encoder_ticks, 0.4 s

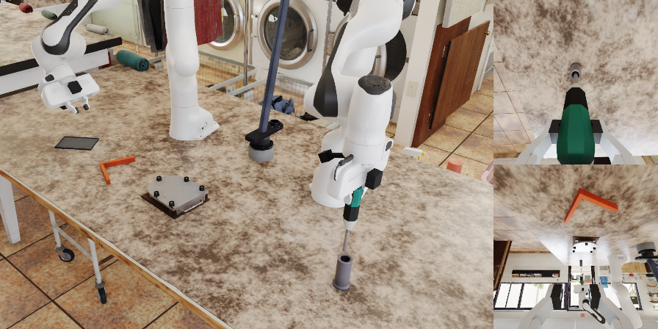R joints -34 0 8 137 42 72 40, 480 -439 229, 0 71 -70, -100 0 0, 30. L joints -9 -21 -25 146 -10 54 -121, 406 596 286, 1 -2 -100, -100 7 -1, 33. Camera 1308 1005 924, -67 -55 -51, -64 77 2
1661,2051,2139,3608,2526,2868,2499,30,1946,1811,1761,3708,1939,2661,669,33

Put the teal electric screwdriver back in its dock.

1661,2051,2139,3608,2526,2868,2499,30,1957,1885,1740,3744,1951,2556,654,0
